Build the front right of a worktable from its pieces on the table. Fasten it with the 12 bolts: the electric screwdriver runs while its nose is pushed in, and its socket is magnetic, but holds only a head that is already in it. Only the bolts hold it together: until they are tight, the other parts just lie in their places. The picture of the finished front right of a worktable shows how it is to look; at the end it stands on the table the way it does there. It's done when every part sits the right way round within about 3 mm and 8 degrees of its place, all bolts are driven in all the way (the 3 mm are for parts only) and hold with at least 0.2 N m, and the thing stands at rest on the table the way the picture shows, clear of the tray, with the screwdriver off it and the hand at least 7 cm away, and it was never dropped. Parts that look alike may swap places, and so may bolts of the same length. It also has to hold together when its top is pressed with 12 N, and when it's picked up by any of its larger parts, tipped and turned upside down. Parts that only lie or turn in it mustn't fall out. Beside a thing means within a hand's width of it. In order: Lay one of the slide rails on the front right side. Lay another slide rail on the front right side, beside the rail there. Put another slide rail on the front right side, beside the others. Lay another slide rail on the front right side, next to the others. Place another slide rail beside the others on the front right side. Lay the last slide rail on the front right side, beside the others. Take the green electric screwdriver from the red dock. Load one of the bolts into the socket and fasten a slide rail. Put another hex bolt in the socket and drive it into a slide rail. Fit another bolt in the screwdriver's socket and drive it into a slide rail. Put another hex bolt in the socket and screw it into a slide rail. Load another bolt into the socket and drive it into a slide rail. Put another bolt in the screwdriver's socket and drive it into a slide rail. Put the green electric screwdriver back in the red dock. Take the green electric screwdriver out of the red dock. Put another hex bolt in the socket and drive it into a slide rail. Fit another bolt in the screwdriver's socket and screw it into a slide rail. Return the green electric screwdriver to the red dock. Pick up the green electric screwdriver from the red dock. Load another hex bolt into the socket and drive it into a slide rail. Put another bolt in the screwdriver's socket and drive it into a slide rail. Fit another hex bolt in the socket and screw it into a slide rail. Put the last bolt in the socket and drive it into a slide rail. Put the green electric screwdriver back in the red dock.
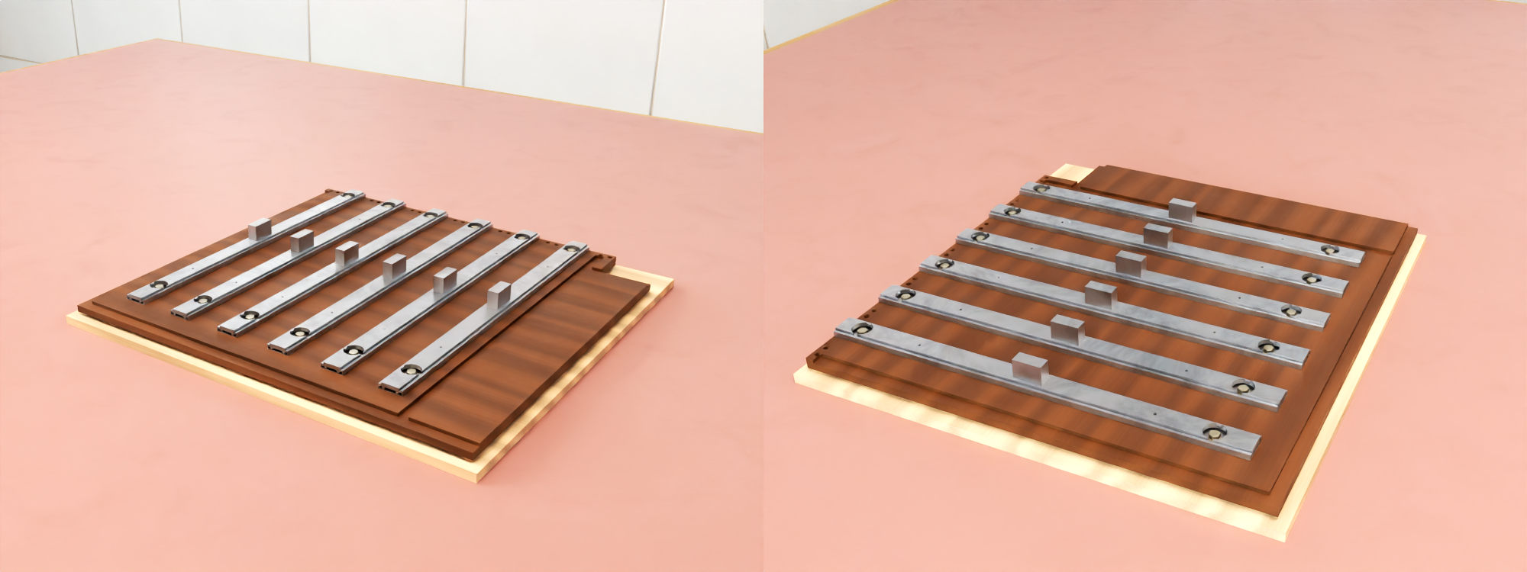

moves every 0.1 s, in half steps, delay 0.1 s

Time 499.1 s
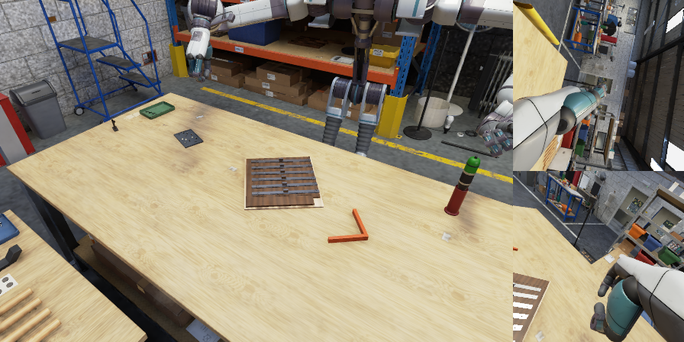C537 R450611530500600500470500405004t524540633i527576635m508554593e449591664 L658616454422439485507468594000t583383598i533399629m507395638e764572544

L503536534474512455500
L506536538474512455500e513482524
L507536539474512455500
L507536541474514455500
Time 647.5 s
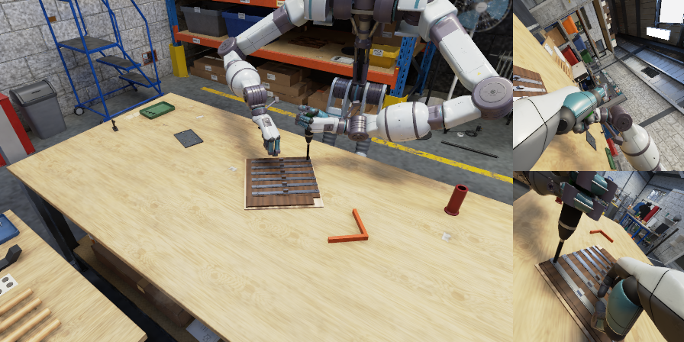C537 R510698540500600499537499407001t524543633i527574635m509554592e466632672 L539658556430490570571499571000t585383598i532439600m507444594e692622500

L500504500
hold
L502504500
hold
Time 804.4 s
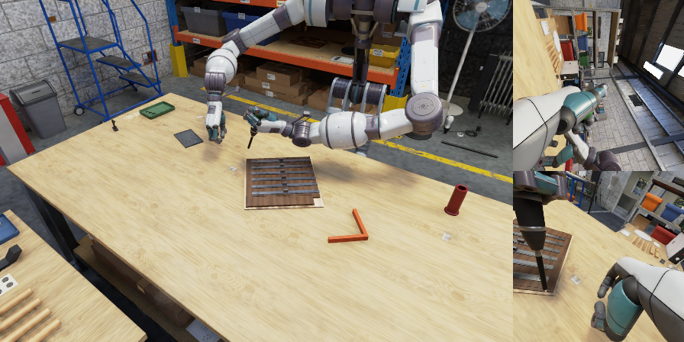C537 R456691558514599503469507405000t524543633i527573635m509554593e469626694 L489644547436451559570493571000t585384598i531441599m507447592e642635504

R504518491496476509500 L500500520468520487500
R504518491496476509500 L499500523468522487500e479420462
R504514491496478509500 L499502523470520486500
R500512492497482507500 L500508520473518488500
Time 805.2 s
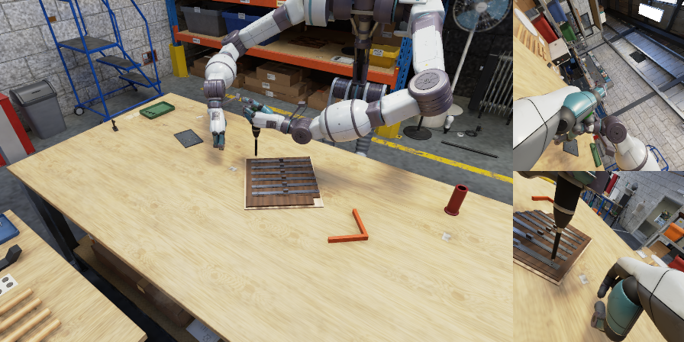C537 R457697554501600500498500400000t524543633i527573635m509554593e469627691 L490650557449487585586502551000t585384598i531442599m507447592e635612493

R500500500
R500500502500500500500
L500498500496500499500
hold
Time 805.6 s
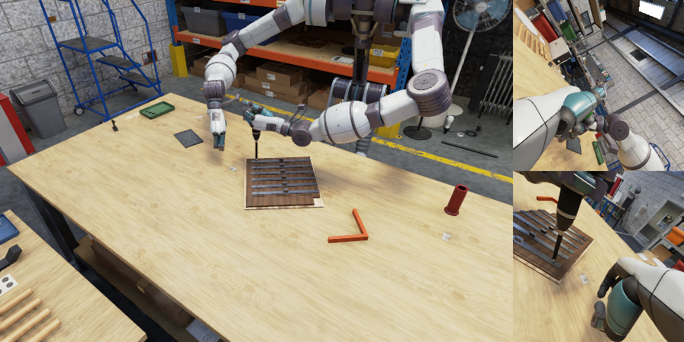C537 R457698553500600500501500400000t524543633i527573635m509554593e468627691 L490652557450488586586502551000t585384598i531442599m507447592e635612494

hold
hold
hold
hold
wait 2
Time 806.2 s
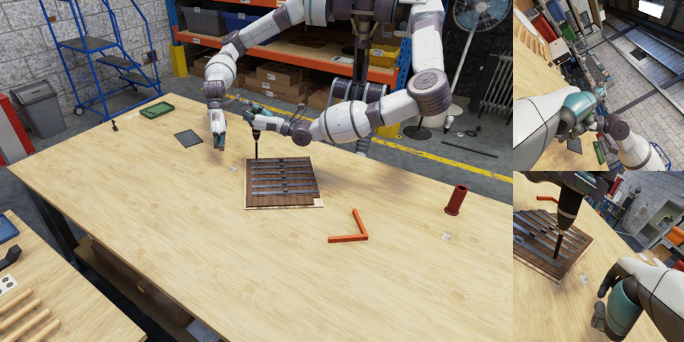C537 R457698554500600500501500400000t524543633i527573635m509554593e468627691 L490652557450489586586503551000t585384598i531442599m507447592e635612494

hold
hold
hold
hold
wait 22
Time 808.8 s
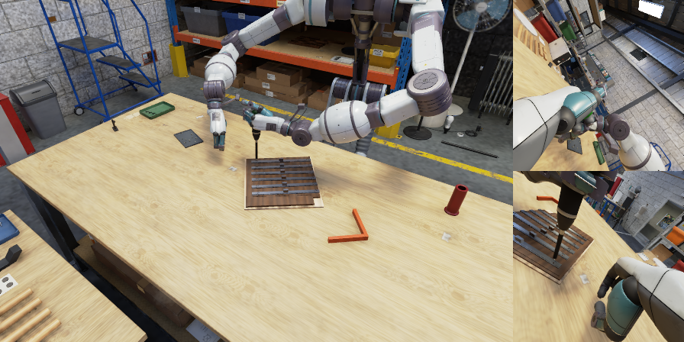C537 R457698553500600500501500400000t524543633i527573635m509554593e468627691 L490652557450489586586503551000t585384598i531442599m507447592e635612494

hold
hold
hold
hold
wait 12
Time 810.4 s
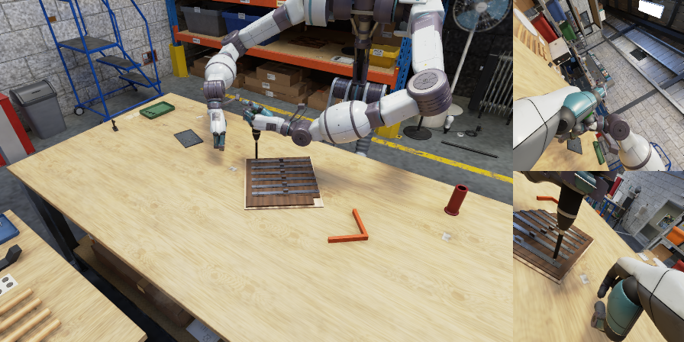C537 R457698554500600500501500400000t524543633i527573635m509554593e468627691 L490652557450489586586503551000t585384598i531442599m507447592e635612494

hold
hold
hold
hold
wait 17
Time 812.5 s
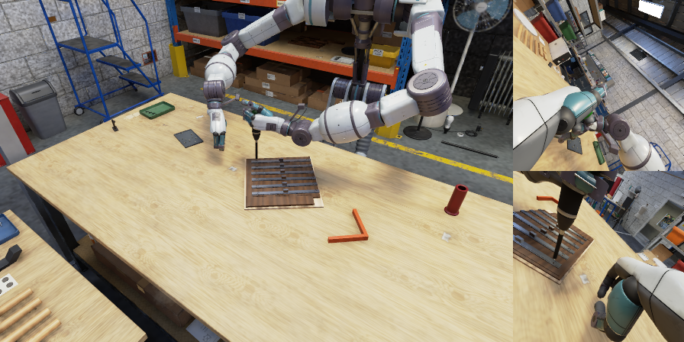C537 R457698553500600500501500400000t524543633i527573635m509554593e468627691 L490652557450489586586503551000t585384598i531442599m507447592e635612494

hold
hold
hold
hold
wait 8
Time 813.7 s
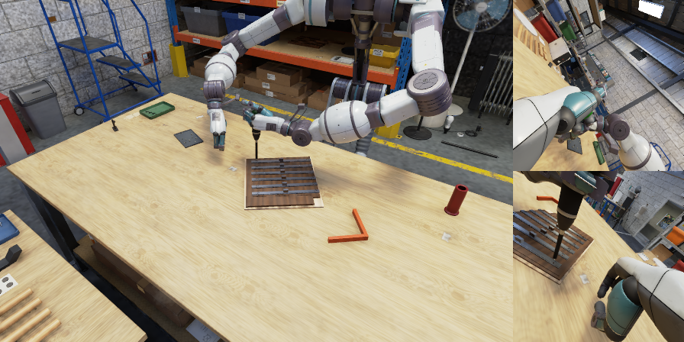C537 R457698554500600500501500400000t524543633i527573635m509554593e468627691 L490652557450489586586503551000t585384598i531442599m507447592e635612494

hold
hold
hold
hold
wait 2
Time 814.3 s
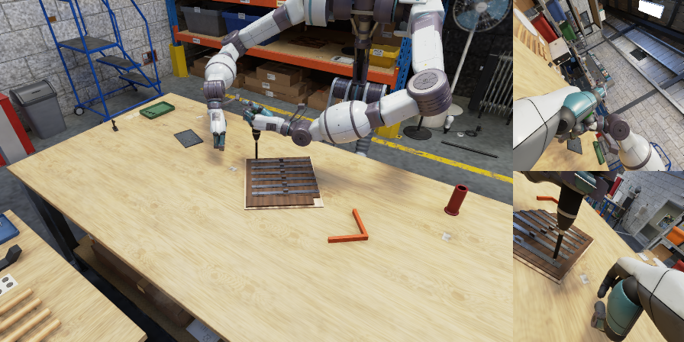C537 R457698553500600500501500400000t524543633i527573635m509554593e468627691 L490652557450489586586503551000t585384598i531442599m507447592e635612494

hold
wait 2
L496502501500500498500
L494506499501500496500
L496506499
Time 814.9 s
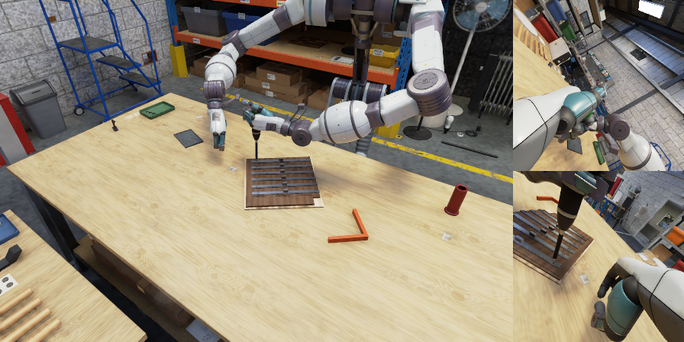C537 R457698553500600500501500400000t524543633i527573635m509554593e468627691 L489652557450489586586502551000t585384598i531442599m507447592e634612494

L499504496
L502504498498502498500
L502504500
L502504500498504498500
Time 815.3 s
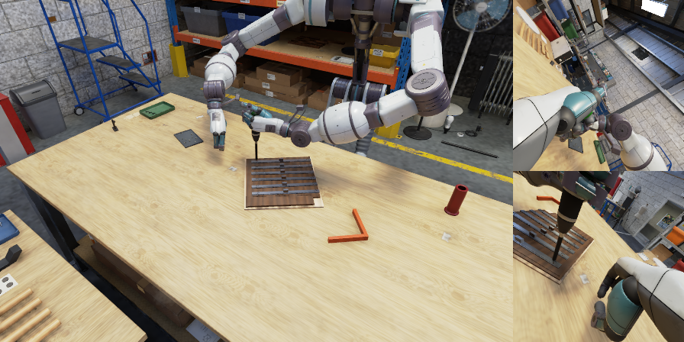C537 R457698554500600500501500400000t524543633i527573635m509554593e468627691 L489654556450489586586501550000t585383598i531442599m507447592e633612494

R500500500 L502504502498506500500
L500500500498506500500
L500502502498504498500
L500500502498504498500
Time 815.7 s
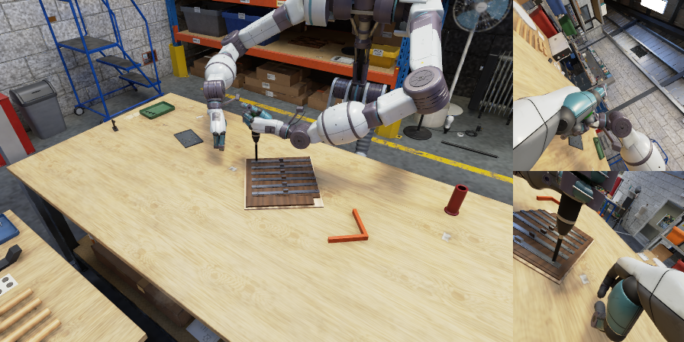C537 R457698553500600500501500400000t524543633i527573635m509554593e468627691 L489655556453489587588501547000t585383598i531442599m507447592e631610494

L502500502498506500500
L502500500498506500500
L502502500498504498500
L502502500498504498500
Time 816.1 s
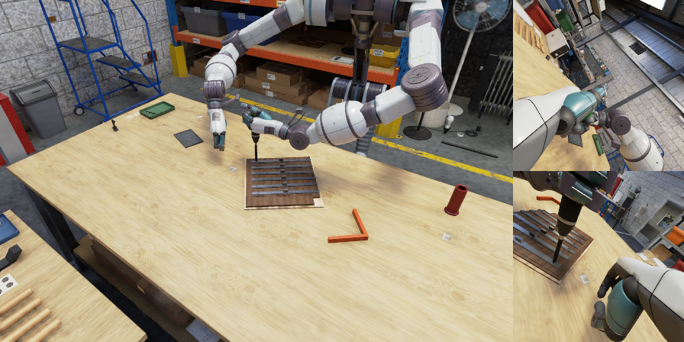C537 R457698553500600500501500400000t524543633i527573635m509554593e468627691 L490655557456489589590501544000t585383598i531442599m507447592e629607493

L502502500498504500500
L502500502498506500500
L502500502
hold
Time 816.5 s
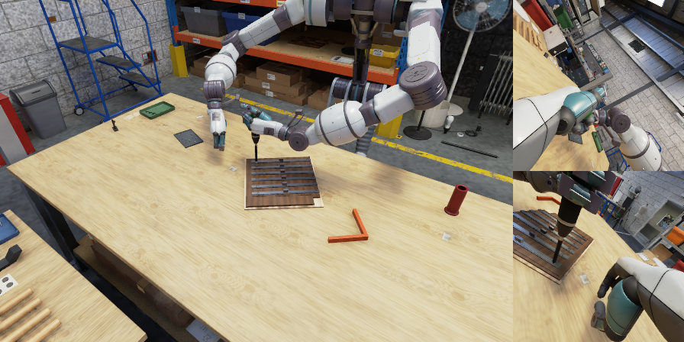C537 R457698553500600500501500400000t524543633i527573635m509554593e468627691 L490656557459489591591501541000t585383598i531442599m507447592e627606493

L502500502
hold
hold
hold
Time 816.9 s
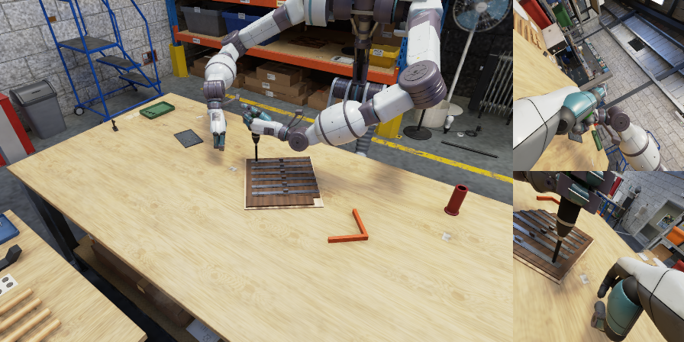C537 R457698553500600500501500400000t524543633i527573635m509554593e468627691 L491656557460489591591501541000t585383598i531442599m507447592e627605493

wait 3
L500500500
L498502500
L498502502
hold
L500500502m500499496
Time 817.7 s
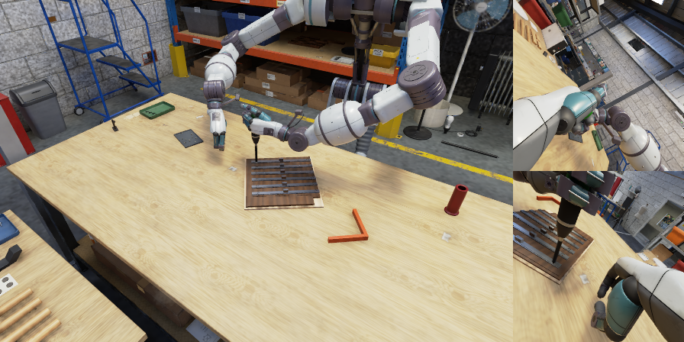C537 R457698553500600500501500400000t524543633i527573635m509554593e468627691 L490656557460489591591501541000t585383598i531442599m507447592e627606493

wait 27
L500502502
L501504504
L501508504
L501510504
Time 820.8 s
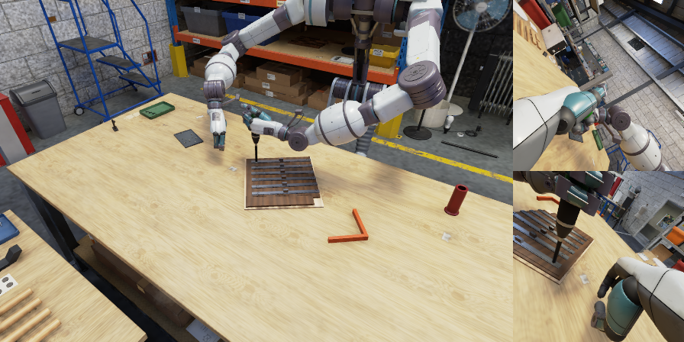C537 R457698553500600500501500400000t524543633i527573635m509554593e468627691 L490657558460490591591502541000t585384598i531442599m507447592e627606493

hold
L498506500
hold
L498506500
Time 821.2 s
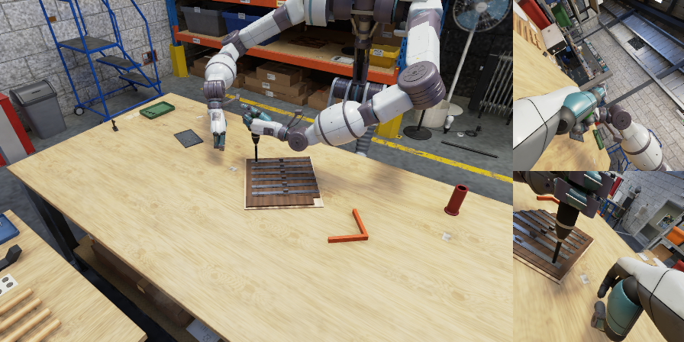C537 R457698554500600500501500400000t524543633i527573635m509554593e468627691 L490657558460491591591502541000t585384598i531442599m507447592e627606494

hold
hold
hold
hold
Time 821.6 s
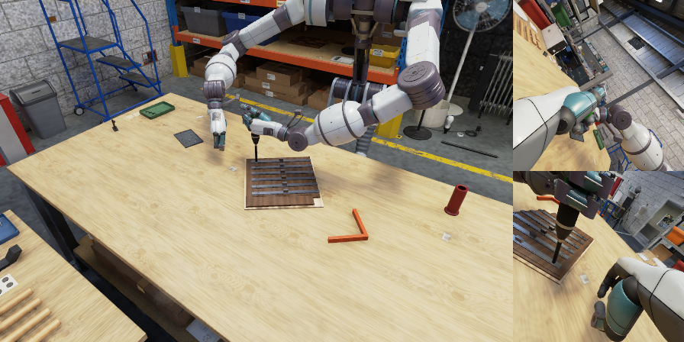C537 R457698554500600500501500400000t524543633i527573635m509554593e468627691 L490658558460491591591502541000t585384598i531442599m507447592e626606494

L500506498
L502506498
L502504498
L503500497
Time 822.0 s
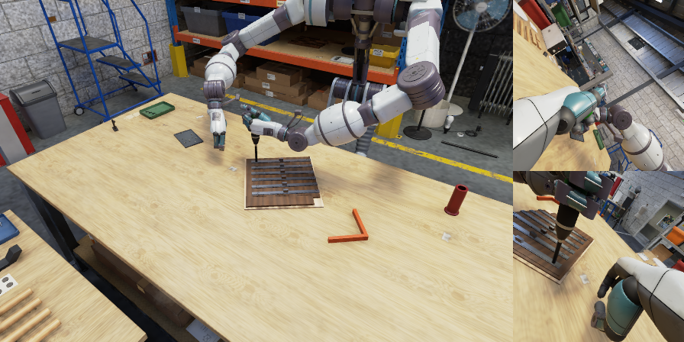C537 R457698554500600500501500400000t524543633i527573635m509554593e468627691 L490658558460491591591502541000t585384598i531442599m507447592e626606494

L503498497
L501498496e494494499
hold
L500500498
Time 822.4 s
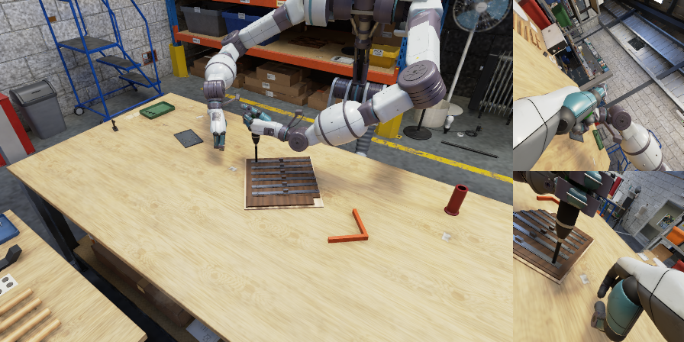C537 R457698553500600500501500400000t524543633i527573635m509554593e468627691 L490657558460490591591501541000t585384598i531442599m507447592e627605493

L502500500
hold
hold
hold
